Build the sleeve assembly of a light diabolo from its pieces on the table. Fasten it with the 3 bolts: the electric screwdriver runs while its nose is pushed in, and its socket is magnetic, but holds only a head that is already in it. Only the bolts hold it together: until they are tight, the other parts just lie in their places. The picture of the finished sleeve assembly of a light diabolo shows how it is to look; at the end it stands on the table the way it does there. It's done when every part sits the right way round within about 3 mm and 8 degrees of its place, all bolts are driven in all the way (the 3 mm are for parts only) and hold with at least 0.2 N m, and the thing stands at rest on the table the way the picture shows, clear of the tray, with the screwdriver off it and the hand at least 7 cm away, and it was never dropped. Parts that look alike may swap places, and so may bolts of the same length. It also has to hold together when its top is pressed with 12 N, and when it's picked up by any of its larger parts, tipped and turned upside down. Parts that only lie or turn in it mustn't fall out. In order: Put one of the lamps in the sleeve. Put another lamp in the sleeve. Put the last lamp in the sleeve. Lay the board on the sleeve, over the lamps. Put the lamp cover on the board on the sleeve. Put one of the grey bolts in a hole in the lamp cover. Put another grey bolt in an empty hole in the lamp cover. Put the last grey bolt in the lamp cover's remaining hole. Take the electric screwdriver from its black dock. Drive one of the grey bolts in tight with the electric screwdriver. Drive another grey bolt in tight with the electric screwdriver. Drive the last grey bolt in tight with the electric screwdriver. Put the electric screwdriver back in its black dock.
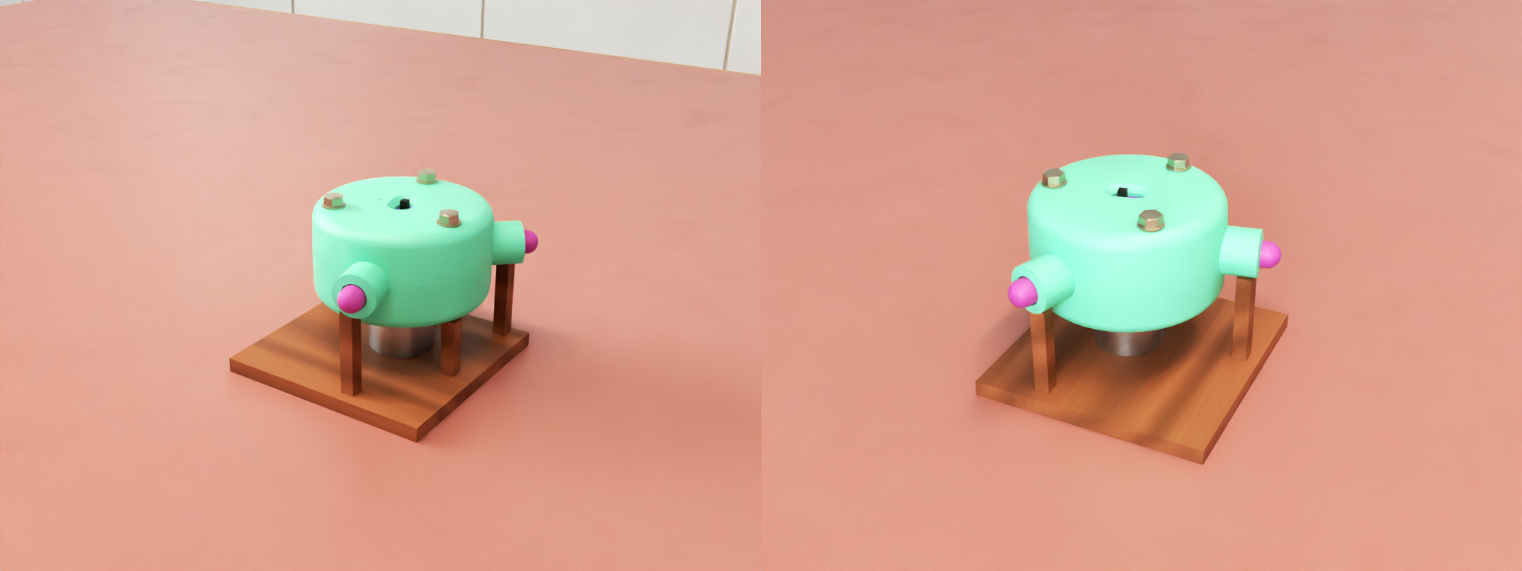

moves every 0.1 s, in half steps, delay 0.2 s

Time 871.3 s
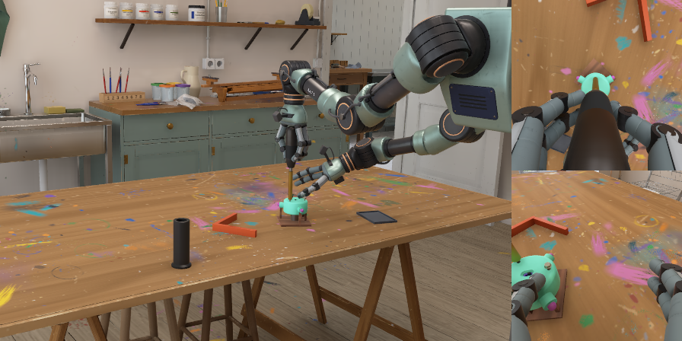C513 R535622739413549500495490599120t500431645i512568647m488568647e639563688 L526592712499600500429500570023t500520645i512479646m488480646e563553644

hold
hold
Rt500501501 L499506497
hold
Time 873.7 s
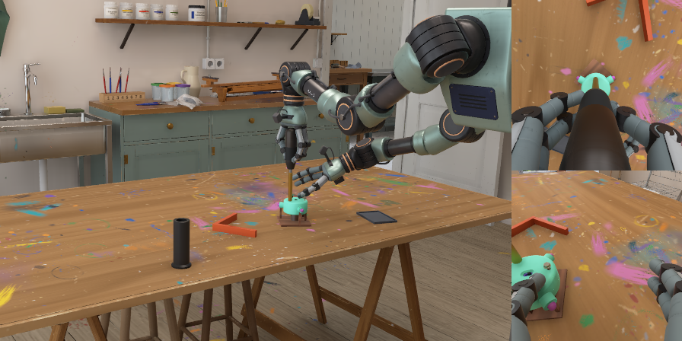C513 R535622739413549500495490599120t500431645i512568647m488568647e639563688 L526593712499600500429500570019t500518644i512479646m488485644e563553644

L499500497t500484494i500520494
Li500521493
Rt500501500 Li500522493
Li500523492m500501500
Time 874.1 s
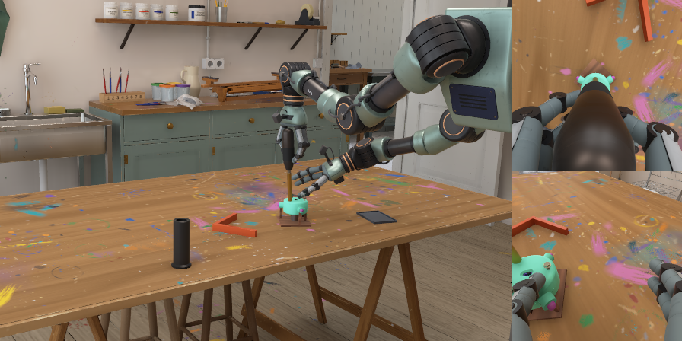C513 R535622739413549500495490599120t500431646i512568647m488568647e639563688 L526593712499600499429500570010t500513643i512477647m488494641e563553644

Lt500492497i500512497m500503500
Lt500493498i500508499m500505500
Lt500516506i500488505m500489505
Lt500516506i500486505
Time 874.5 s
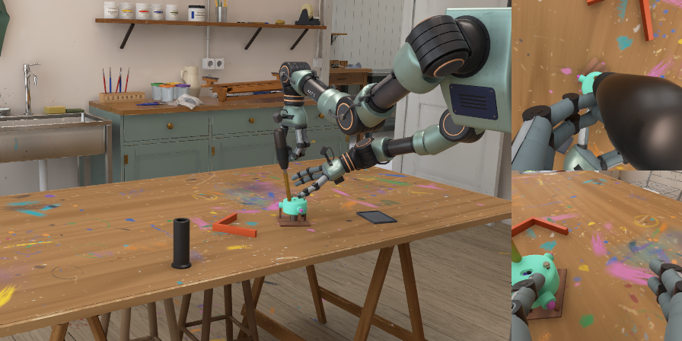C513 R535622739413549500495490599121t500430645i512568647m488568647e639563688 L526593712500600499429500570000t500503639i512493642m488494642e563553644

Li500485505
Lt500508502i500494501
Li500501499
L501500498t500503501
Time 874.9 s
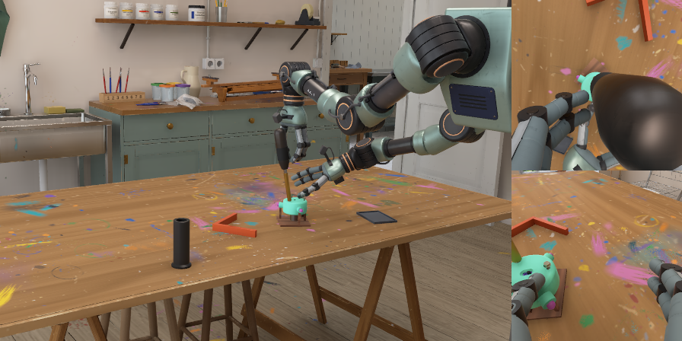C513 R535622739413549500495490599121t500430645i512568647m488568647e639563688 L526593712499600500429500570016t500516645i512481648m488485646e563553644

Rt500502500 Lt500500501i500503499
Lt500499500i500503499
L500500500i500503499
Rt500502501 L501502498
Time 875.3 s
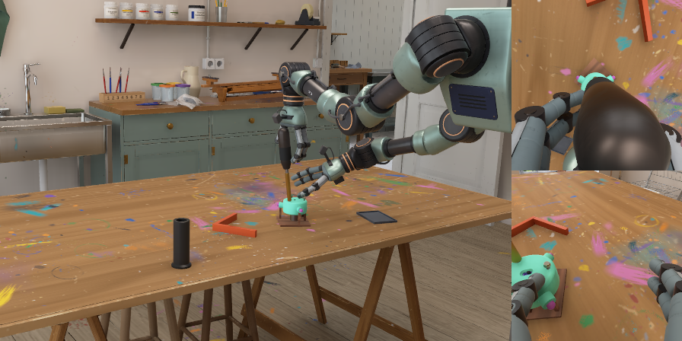C513 R535622739413549500494490599121t500430645i512568647m488568647e639563688 L526593712499600500429500570021t500520646i512481647m488484646e563553644

Lt500499499i500503499
hold
Lt500498500i500503500
Lt500498500
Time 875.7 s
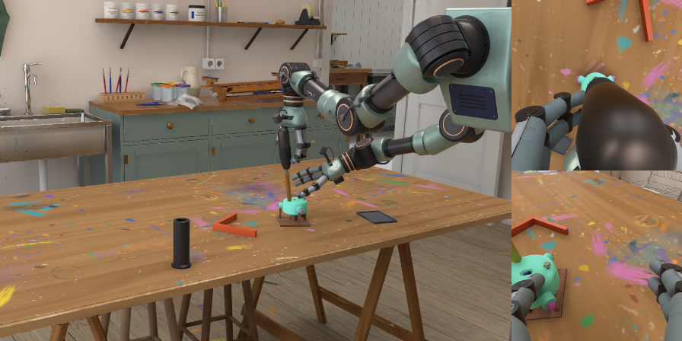C513 R535622739413549500494490599120t500430645i512568647m488568647e639563688 L526593712499600500429500570019t500519645i512482646m488484646e563553644

Li500503500
Rt500503501
hold
Li500503499
Lt500498499
hold
Li500503499
Rt500503502 L498500499
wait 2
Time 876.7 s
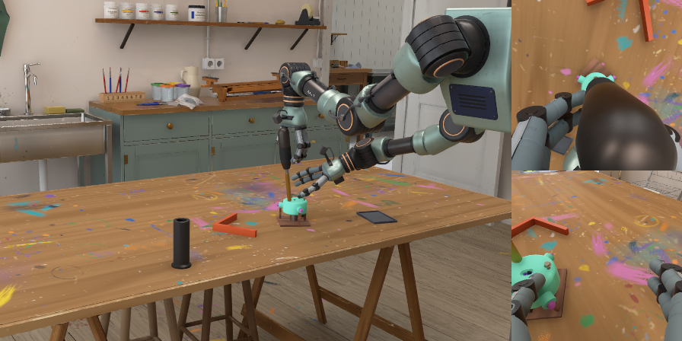C513 R535622739413549500494490599120t500431646i512568647m488568647e639563688 L526593712500600500429500570018t500518645i512483647m488484646e563553644

hold
Li500504499
hold
Rt500503500
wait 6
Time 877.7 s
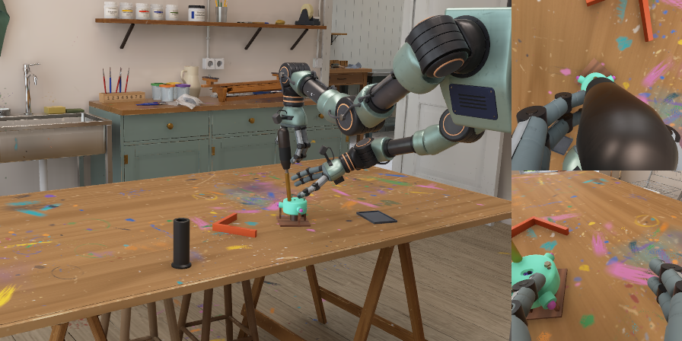C513 R535622739413549500494491599120t500431645i512568647m488568647e639563688 L526593712499600500429500570018t500518645i512483647m488484646e563553644

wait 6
Rt500502501
hold
Lt500498499
hold
hold
Lt500498500
Rt500503501
Li500505498
hold
hold
hold
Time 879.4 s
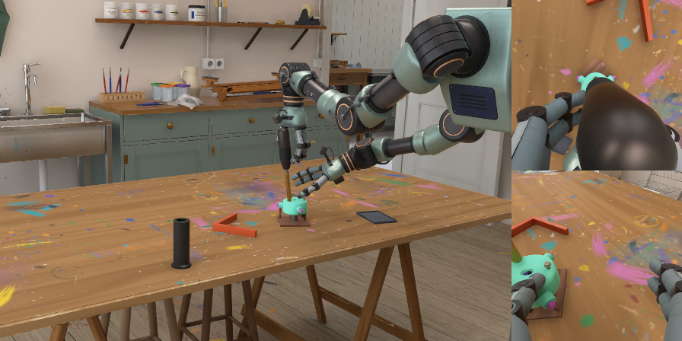C513 R535622739413549500494490599120t500431645i512568647m488568647e639563688 L526593712499600500429500570018t500518646i512483646m488484646e563553644

hold
Li500504499
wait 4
Lt500497499
hold
hold
Lt500498499
hold
hold
Lt500503499i500500499m500495500
Li500499499
Lt500503499i500499499
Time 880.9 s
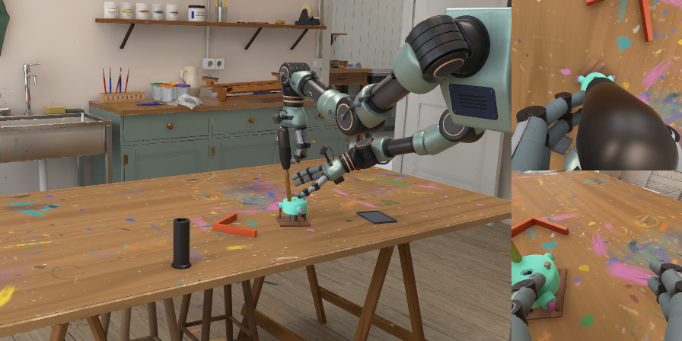C513 R535622739413549500494491599120t500431646i512568647m488568647e639563688 L526594712499600500429500570018t500518645i512483647m488483646e563553644

Lt500503500i500498500
Lt500506501i500494500m500496500
L500498500t500505501i500493500m500496500
Lt500507501i500491500m500493500
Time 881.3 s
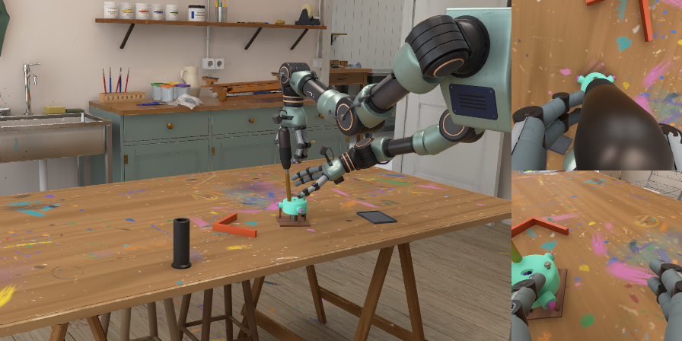C513 R535622739413549500494491599120t500431646i512568647m488568647e639563688 L526594712499600500429500570026t500522645i512480646m488479647e563553644

R506512496 L500496500
R506510496 Lt500507500i500493500m500492500
R503506497 L501496498
R503504497 Lt500506500i500495501m500494500
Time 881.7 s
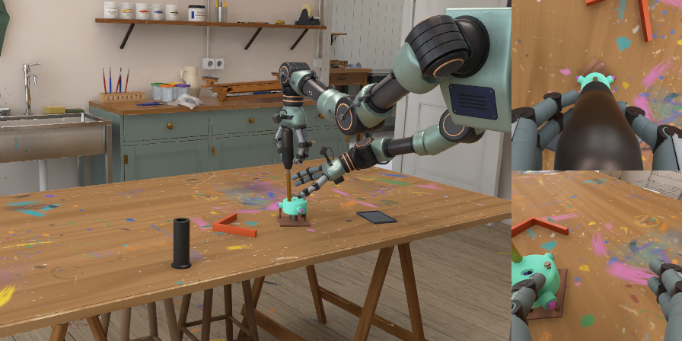C513 R535622739413549500495491599120t500431646i512568647m488568647e639564688 L525593712499600500429500570041t500529646i512471646m488472647e563553644

R503502497
R503500497t500501500 L503498499
R503498497 Li500499500
R503498497
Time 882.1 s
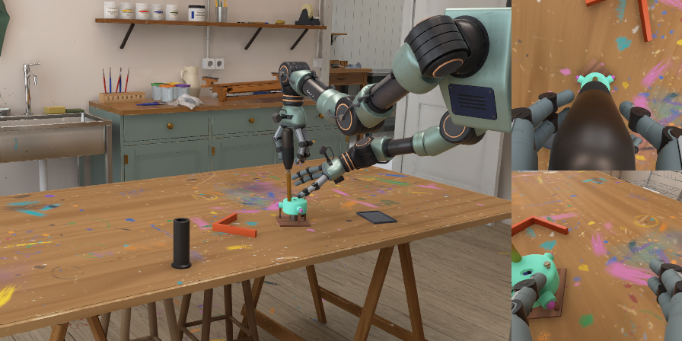C513 R535622739413549500494489599119t500432646i512568647m488568647e640564687 L525593712500600500429500570053t500536646i512466647m488466647e563553644

Rt500499500
hold
Rt500498500
hold
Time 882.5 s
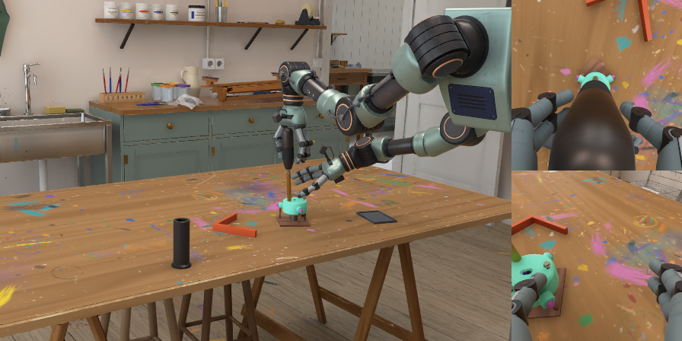C513 R535621739413550501494489599119t500432646i512568647m488568647e640565687 L526593712500600500429500570054t500536646i512465647m488465647e563553644

hold
hold
hold
hold
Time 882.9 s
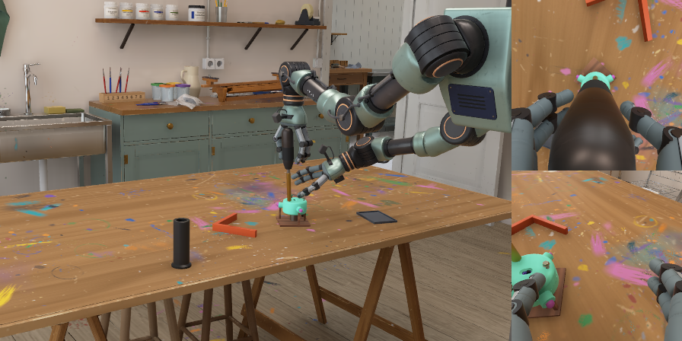C513 R535621739413550501494488599120t500431646i512568647m488568647e640565687 L526593712500600500429500570054t500536646i512465647m488465647e563553644

L501498498
hold
hold
Rt500501500
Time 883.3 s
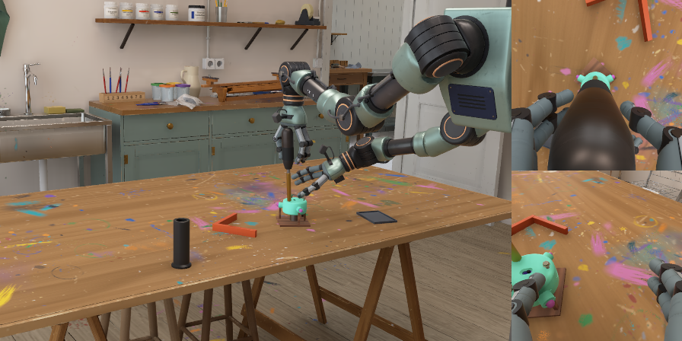C513 R535621739413550501494489599120t500430646i512568647m488568647e640565687 L526593712500600500429500570054t500536646i512465647m488465647e563553644

hold
hold
Rt500501500
hold
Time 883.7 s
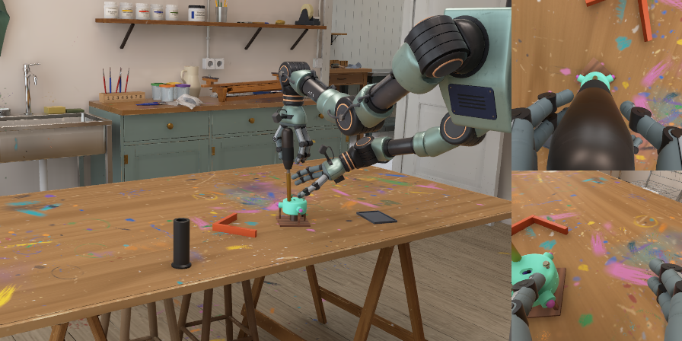C513 R535621739413550501494489599120t500431646i512568647m488568647e640565687 L526593712500600500429500570054t500536646i512465647m488465647e563553644

hold
Rt500501500
hold
hold
hold
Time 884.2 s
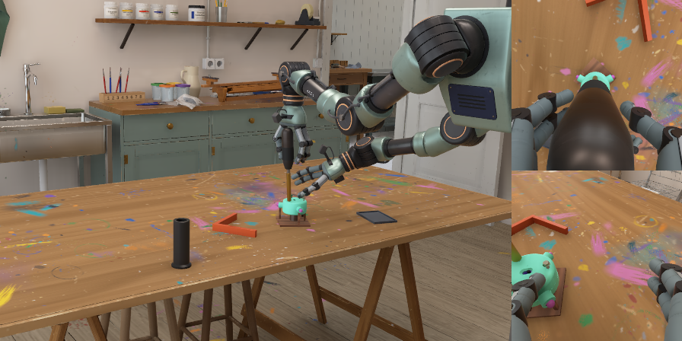C513 R535622739413550501494489599120t500431645i512568647m488568647e640565687 L526593712500600500429500570054t500536646i512465647m488465647e563553644

hold
hold
hold
hold
hold
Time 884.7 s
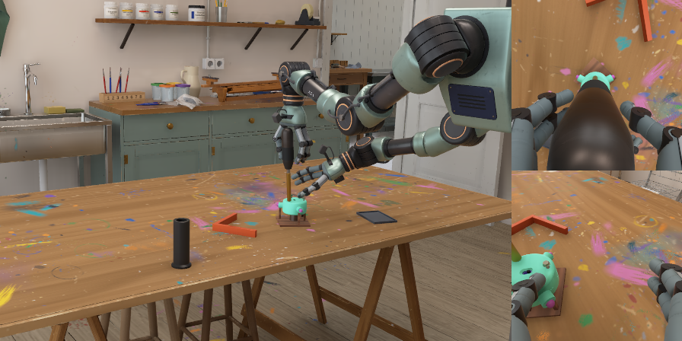C513 R535622739413550501494489599120t500431645i512568647m488568647e640565687 L526593712500600500429500570054t500536646i512465647m488465647e563553644

hold
hold
hold
hold
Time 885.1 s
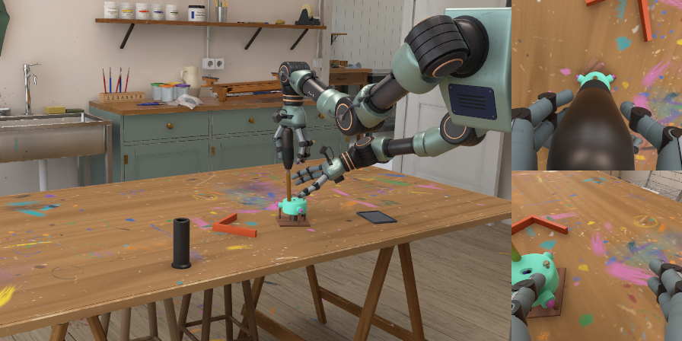C513 R535622739413550501494489599120t500431645i512568647m488568647e640565687 L526593712500600500429500570054t500536646i512465647m488465647e563553644

Rt500500501
hold
hold
hold
hold
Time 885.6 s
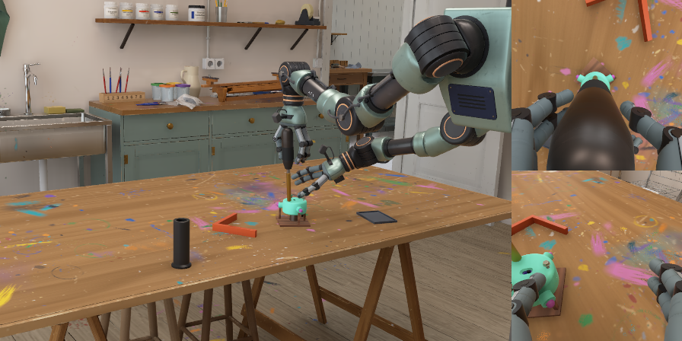C513 R535621739413550501494489599120t500431646i512568647m488568647e640565687 L526593712500600500429500570054t500536646i512465647m488465647e563553644

Rt500500499
hold
hold
hold
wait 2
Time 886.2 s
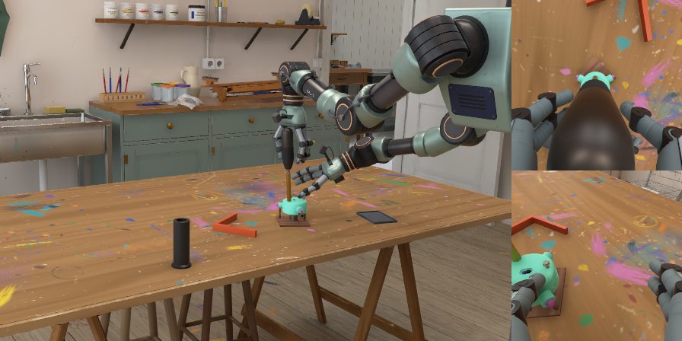C513 R535622739413550501494489599120t500431645i512568647m488568647e640565687 L526593712500600500429500570054t500536646i512465647m488465647e563553644

hold
hold
hold
hold
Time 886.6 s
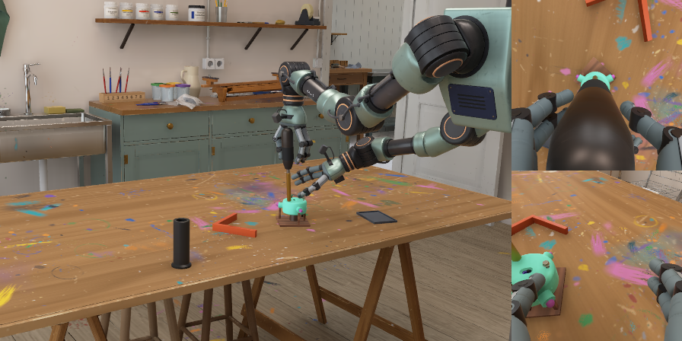C513 R535622739413550501494489599120t500431645i512568647m488568647e640565687 L526593712500600500429500570054t500536646i512465647m488465647e563553644

Rt500500501
hold
hold
hold
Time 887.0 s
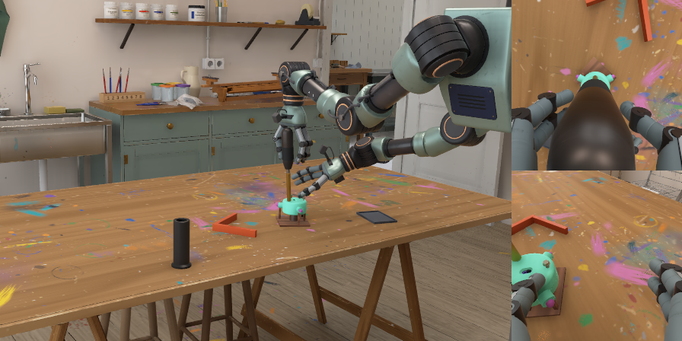C513 R535622739413550501494489599120t500431645i512568647m488568647e640565687 L526593712500600500429500570054t500536646i512465647m488465647e563553644

hold
hold
Rt500501500
hold
hold
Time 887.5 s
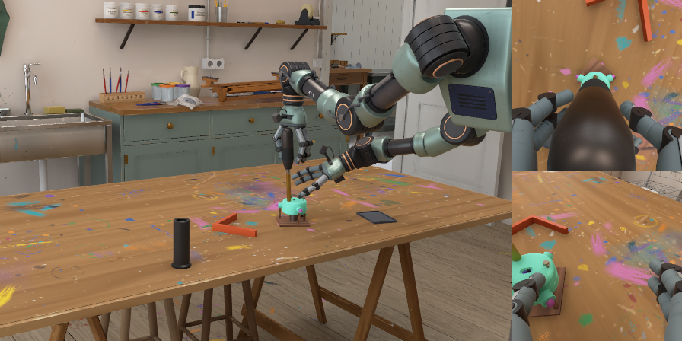C513 R535621739413550501494489599120t500431646i512568647m488568647e640565687 L526593712500600500429500570054t500536646i512465647m488465647e563553644

Rt500501500
hold
hold
hold
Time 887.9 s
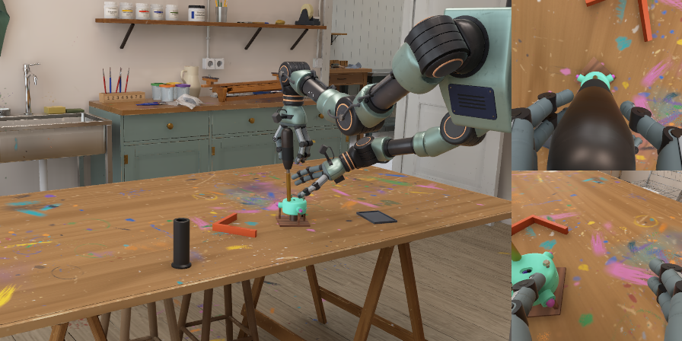C513 R535622739413550501494489599120t500431645i512568647m488568647e640565687 L526593712500600500429500570054t500536646i512465647m488465647e563553644

hold
hold
hold
hold
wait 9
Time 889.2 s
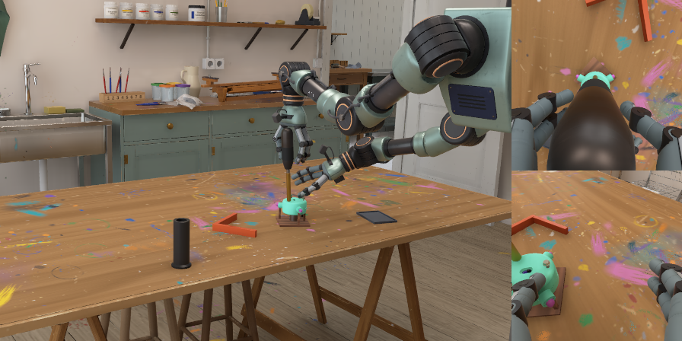C513 R535622739413550501494489599120t500431645i512568647m488568647e640565687 L526593712500600500429500570054t500536646i512465647m488465647e563553644

hold
hold
Rt500499500
Rt500499500
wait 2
Rt500501500
hold
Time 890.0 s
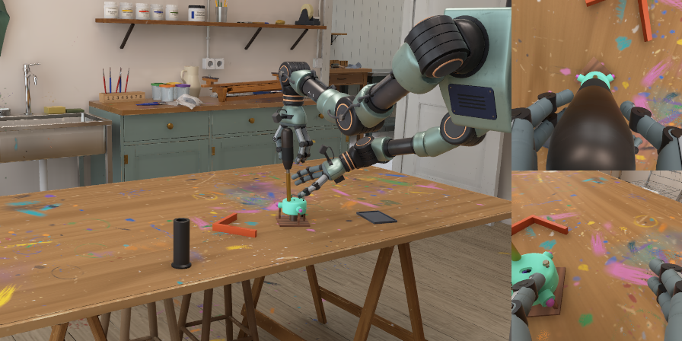C513 R535622739413550501494489599120t500430645i512568647m488568647e640565687 L526593712500600500429500570054t500536646i512465647m488465647e563553644

hold
hold
hold
hold
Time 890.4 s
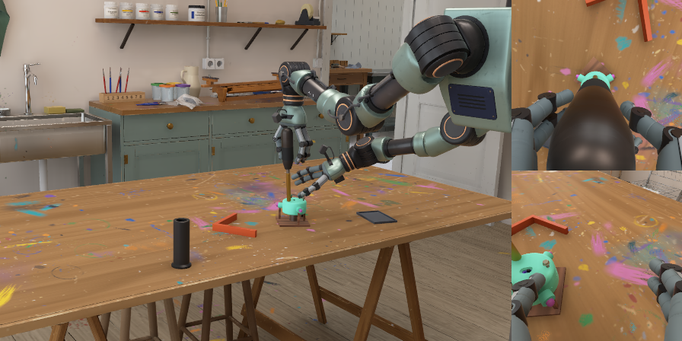C513 R535622739413550501494489599120t500431645i512568647m488568647e640565687 L526593712500600500429500570054t500536646i512465647m488465647e563553644

hold
hold
hold
hold
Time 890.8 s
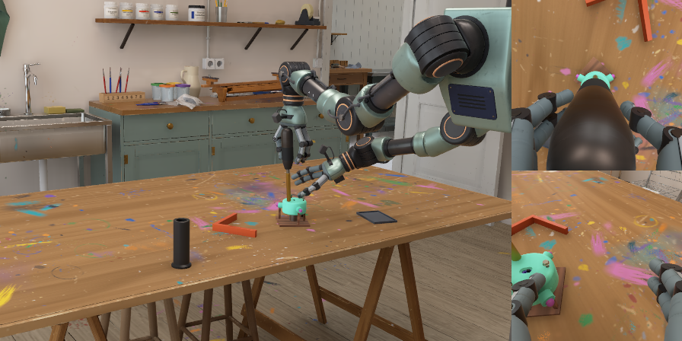C513 R535622739413550501494489599120t500431645i512568647m488568647e640565687 L526593712500600500429500570054t500536646i512465647m488465647e563553644

hold
hold
hold
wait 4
Rt500500501
